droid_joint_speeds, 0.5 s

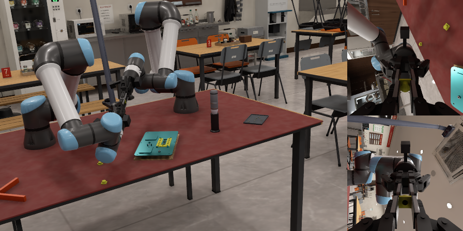R joints 1 47 81 7 53 65, 456 -133 986, -70 59 41, 26 -33 91, 19. L joints 45 17 125 207 95 -93, 418 -103 1008, 70 -58 -42, -27 33 -90, 14. Camera 1955 -729 1427, -83 47 -30, 50 86 -6

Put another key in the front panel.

[0.00, 0.00, 0.00, 0.00, 0.00, 0.00, 0.85, 0.00, -0.02, 0.02, -0.01, 0.00, 0.00, 0.67]
